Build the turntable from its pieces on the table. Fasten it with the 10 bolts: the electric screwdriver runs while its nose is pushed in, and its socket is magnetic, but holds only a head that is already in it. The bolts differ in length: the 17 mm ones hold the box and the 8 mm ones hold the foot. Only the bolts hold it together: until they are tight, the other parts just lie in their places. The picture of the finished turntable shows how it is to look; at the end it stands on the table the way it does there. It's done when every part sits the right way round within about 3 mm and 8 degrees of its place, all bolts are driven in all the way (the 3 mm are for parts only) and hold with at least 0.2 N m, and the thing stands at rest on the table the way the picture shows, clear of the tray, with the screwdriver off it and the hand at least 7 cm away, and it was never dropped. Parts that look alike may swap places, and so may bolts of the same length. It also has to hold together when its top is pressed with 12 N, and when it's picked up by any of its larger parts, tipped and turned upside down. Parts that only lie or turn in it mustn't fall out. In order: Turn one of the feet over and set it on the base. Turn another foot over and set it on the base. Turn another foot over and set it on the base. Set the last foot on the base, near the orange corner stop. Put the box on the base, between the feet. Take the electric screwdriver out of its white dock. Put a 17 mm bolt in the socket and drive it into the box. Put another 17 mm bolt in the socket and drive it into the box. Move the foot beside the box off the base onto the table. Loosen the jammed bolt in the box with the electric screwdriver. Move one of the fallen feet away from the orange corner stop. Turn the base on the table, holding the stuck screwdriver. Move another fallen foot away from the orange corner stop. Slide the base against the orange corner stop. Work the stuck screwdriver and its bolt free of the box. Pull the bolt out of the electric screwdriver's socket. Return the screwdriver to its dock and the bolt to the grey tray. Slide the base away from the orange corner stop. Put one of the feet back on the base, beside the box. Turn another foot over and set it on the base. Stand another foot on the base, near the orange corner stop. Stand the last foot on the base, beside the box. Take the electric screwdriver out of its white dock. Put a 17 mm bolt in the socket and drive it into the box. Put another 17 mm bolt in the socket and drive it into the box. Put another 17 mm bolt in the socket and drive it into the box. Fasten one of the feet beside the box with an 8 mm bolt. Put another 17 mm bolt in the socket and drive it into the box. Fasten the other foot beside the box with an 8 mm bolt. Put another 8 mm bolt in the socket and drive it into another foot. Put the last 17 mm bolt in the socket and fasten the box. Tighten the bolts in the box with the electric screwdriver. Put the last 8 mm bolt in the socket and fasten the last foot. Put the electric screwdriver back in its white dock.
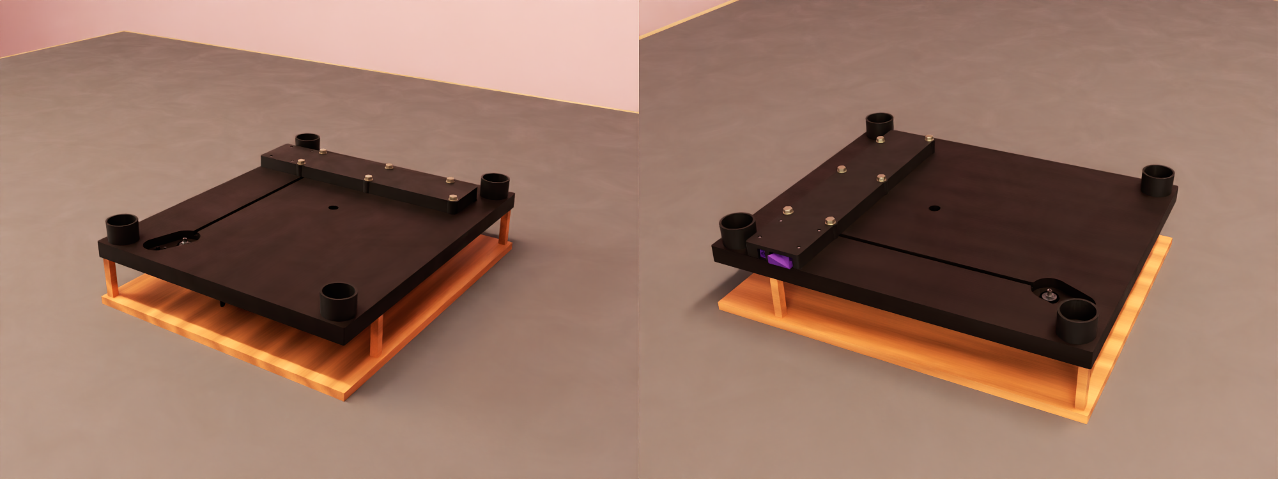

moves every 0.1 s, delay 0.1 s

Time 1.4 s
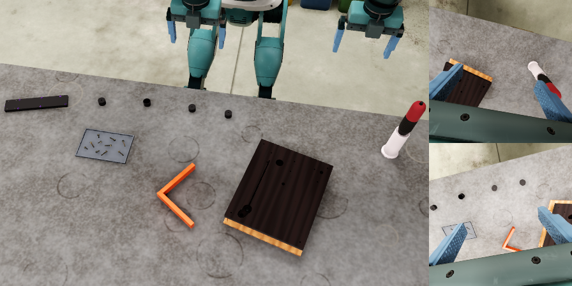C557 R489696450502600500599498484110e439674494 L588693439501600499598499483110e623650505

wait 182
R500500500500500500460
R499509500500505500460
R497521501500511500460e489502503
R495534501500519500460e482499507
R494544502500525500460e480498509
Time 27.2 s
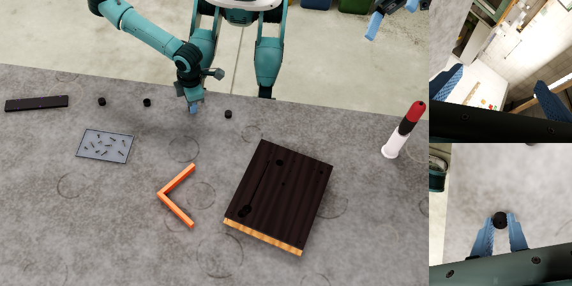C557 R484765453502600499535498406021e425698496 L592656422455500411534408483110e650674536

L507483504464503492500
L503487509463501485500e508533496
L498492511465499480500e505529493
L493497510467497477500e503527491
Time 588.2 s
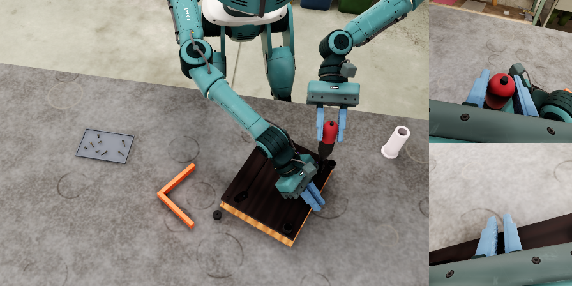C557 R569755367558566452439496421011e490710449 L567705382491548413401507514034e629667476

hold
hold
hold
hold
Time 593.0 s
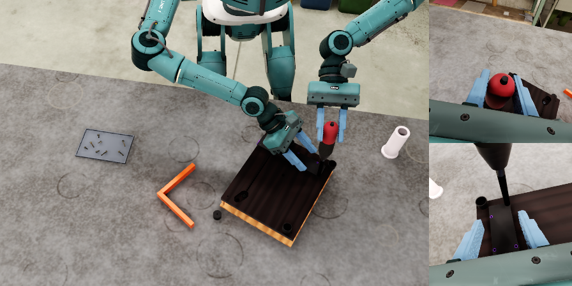C557 R565748396567560456446498416054e461702449 L567705381491547412401507515034e629666476

hold
hold
L500500500
hold
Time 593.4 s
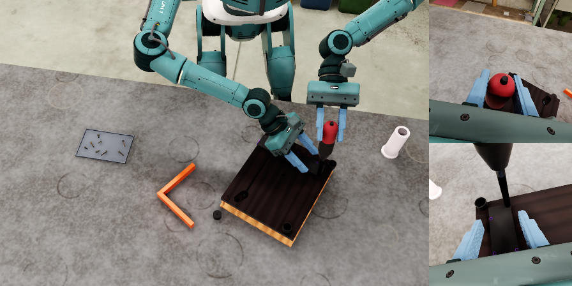C557 R565748396567560456446498416054e461702449 L567705381491547412401508515034e629666476

hold
hold
hold
hold
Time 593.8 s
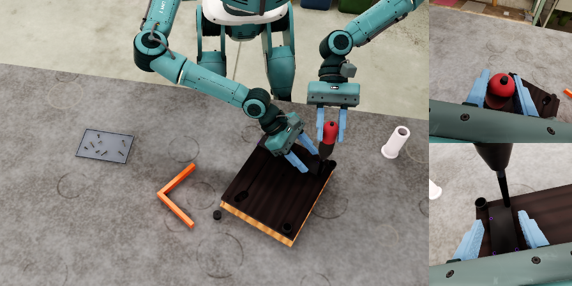C557 R565748396567560456446498416054e461702449 L567705381491547412401508515034e629666476

hold
hold
hold
hold
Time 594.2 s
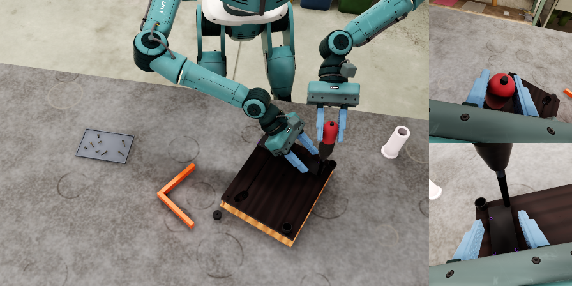C557 R565748396566560456446498416054e461702449 L567705381491547412401508515034e629666476

hold
hold
hold
hold
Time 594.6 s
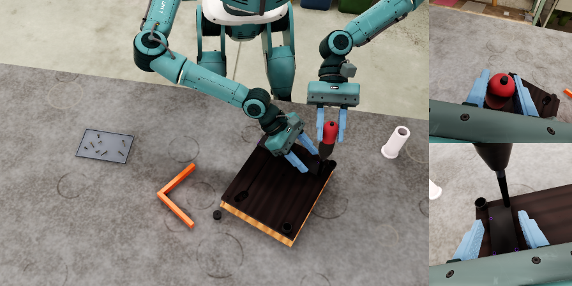C557 R565748396566560456446498416054e461702449 L567705381491547412401508515034e629666476

hold
hold
hold
hold
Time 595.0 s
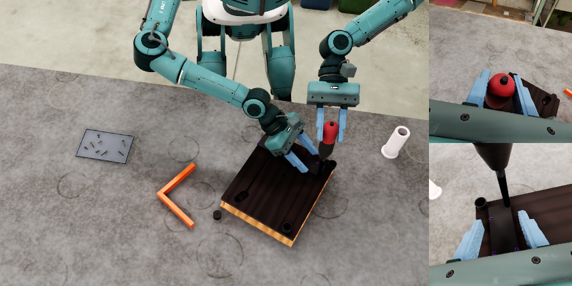C557 R565748396566560456446498416054e461702449 L567705381491547412401508515034e629666476

hold
hold
hold
hold
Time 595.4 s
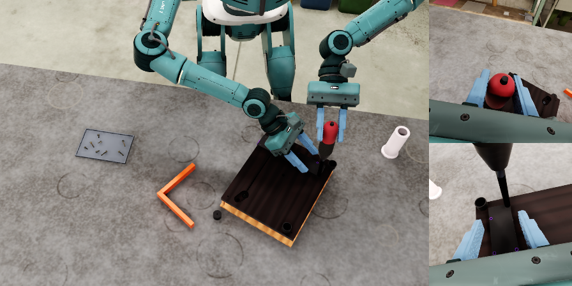C557 R565748396566560456446498416054e461702449 L567705381491547412401508515034e629666476

hold
hold
hold
hold
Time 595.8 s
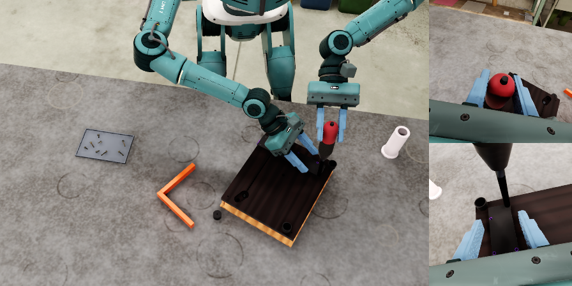C557 R565748396566560456446498416054e461702449 L567705381491547412401508515034e629666476

hold
hold
hold
hold
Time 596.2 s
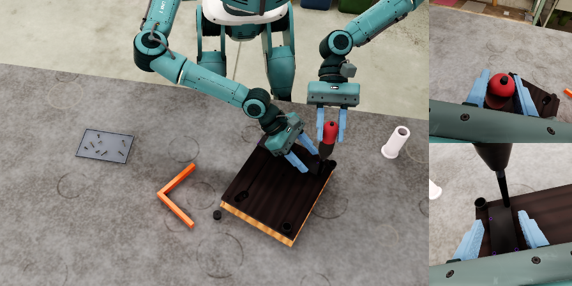C557 R565748396566560456446498416054e461702449 L567705381491547412401508515034e629666476

hold
hold
hold
hold
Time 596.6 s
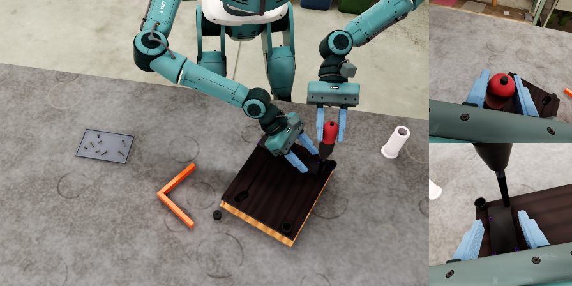C557 R565748396566560456446498416054e461702449 L567705381491547412401508515034e629666476

hold
hold
hold
hold
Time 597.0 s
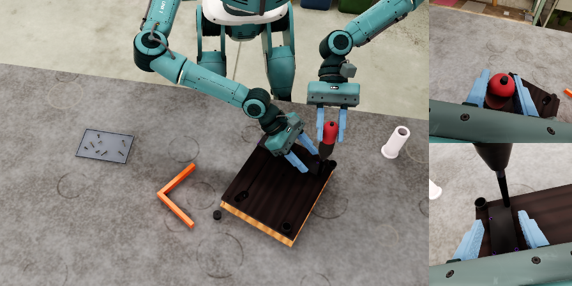C557 R565748396566560456446498416054e461702449 L567705381491547412401508515034e629666476

hold
hold
hold
hold
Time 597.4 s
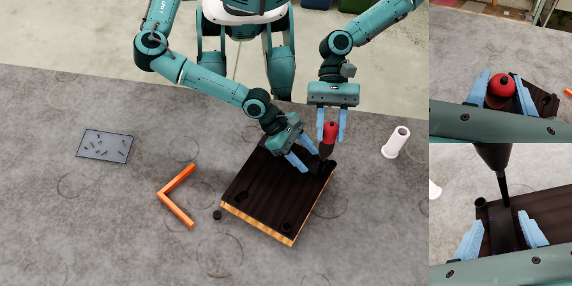C557 R565748396566560456446498416054e461702449 L567705381491548413401508515034e629666476

hold
hold
R500504501
R500510502
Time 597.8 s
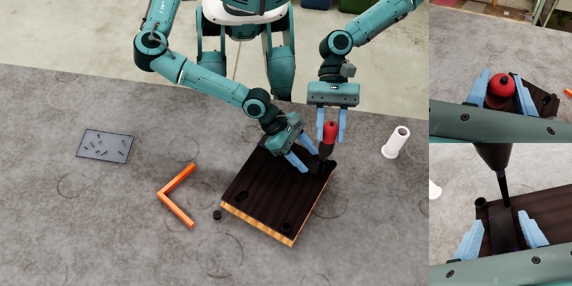C557 R565749396566560455446498416054e461702449 L567705381491547412401508515034e629666476

R500511502
R499508500
R499506500
R500506500
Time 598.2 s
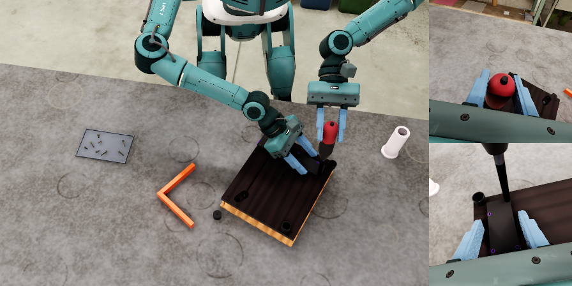C557 R565753396567560456446498416054e461705449 L567705381491548413401508515034e629666476

hold
R499506500500500501466
hold
hold
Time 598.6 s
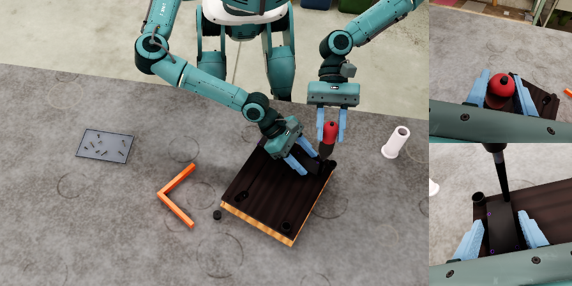C557 R565753396567559455446498416049e461705449 L567705381491547412401508514034e629666476

hold
hold
hold
hold
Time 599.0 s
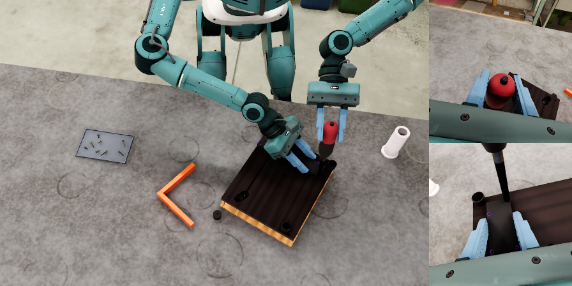C557 R565753396567559455446498416039e461705449 L567705381491548412401508515034e629666476

hold
hold
hold
hold
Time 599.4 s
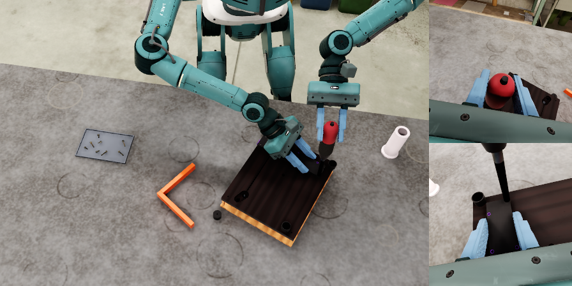C557 R565753396567559455446498416039e461705449 L567705381491547412401508515034e629666476

hold
hold
hold
hold
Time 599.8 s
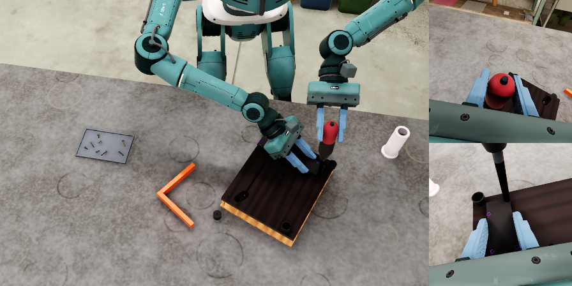C557 R565753396567559455446498416039e461705449 L567705381491547412401508515034e629666476

hold
hold
R499508501
R499510501
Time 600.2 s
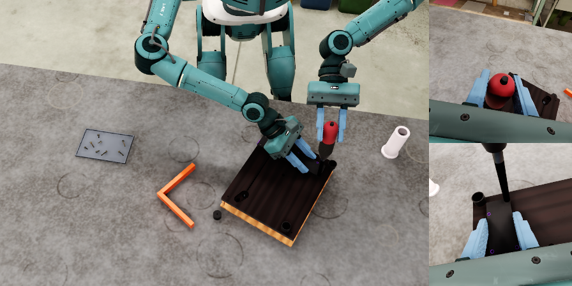C557 R565753396567559455446498416039e461705449 L567705381491547412401508515034e629666476

R499512501
R498514501
R499517501
R499519501
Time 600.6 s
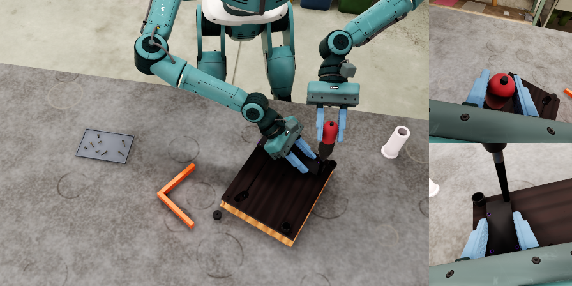C557 R565753396568558455446498416039e461706449 L567705381491547412401508514034e629666476

hold
hold
hold
hold
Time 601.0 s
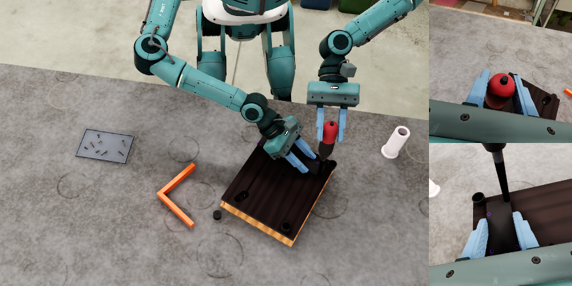C557 R565753396568557455446498416039e460707449 L567705381491547412401508514034e629666476

hold
hold
hold
hold
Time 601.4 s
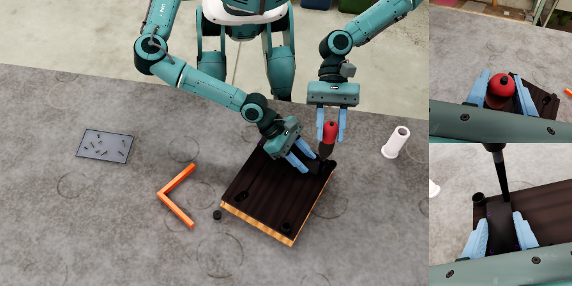C557 R565753396568557454446498416039e460707449 L567705381491547412401508514034e629666476

hold
R499520501
hold
R499521500
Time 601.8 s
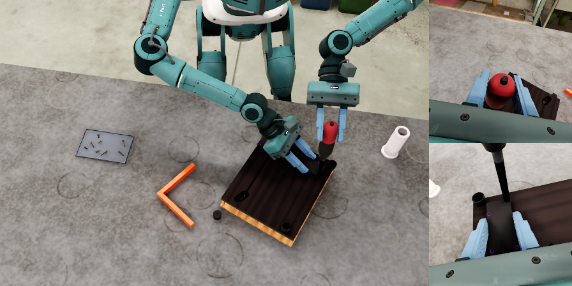C557 R565753396569557454446498416039e460707450 L567705381491547412401508514034e629666476

hold
hold
R499522500
hold
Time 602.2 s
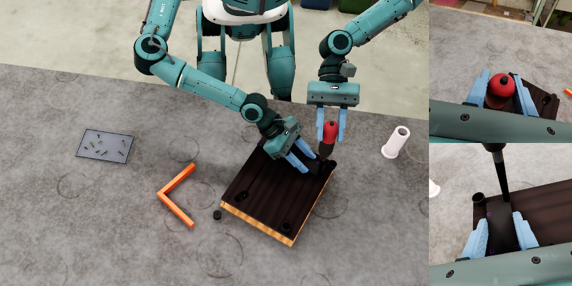C557 R565753396569557455446498416039e460707450 L567705382491547412401508514034e629666476

hold
hold
hold
hold
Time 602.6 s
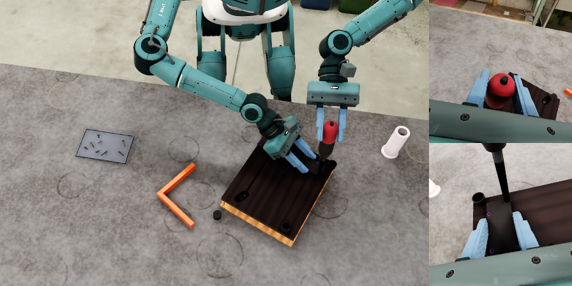C557 R565753396569557454446498416039e460707450 L567705382491547412401508514034e629666476

hold
hold
hold
hold
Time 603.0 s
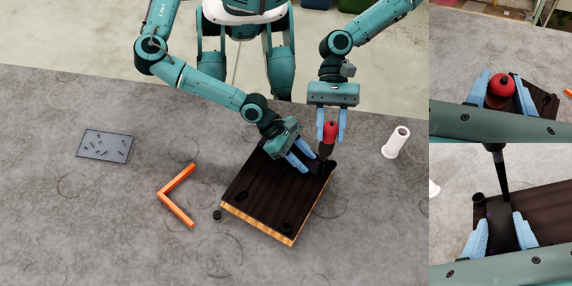C557 R565753396569556454446498416039e460707450 L567705382491547412401508514034e629666476

hold
hold
hold
hold
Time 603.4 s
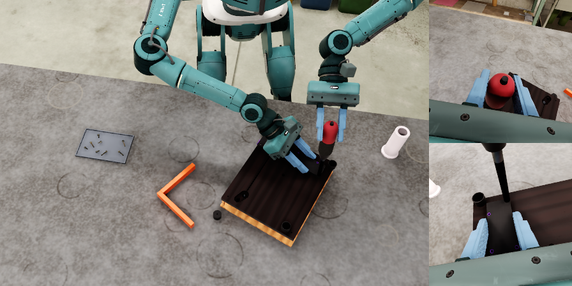C557 R565753396569556454446498416039e460707450 L567705382491547412401508515034e629666476

hold
hold
hold
hold
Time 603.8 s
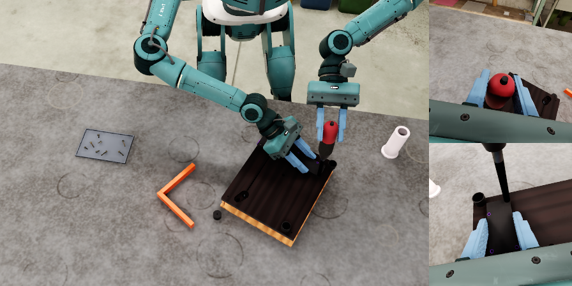C557 R565753396569556454446498416039e460707450 L567705381491547412401508514034e629666476

hold
hold
hold
hold
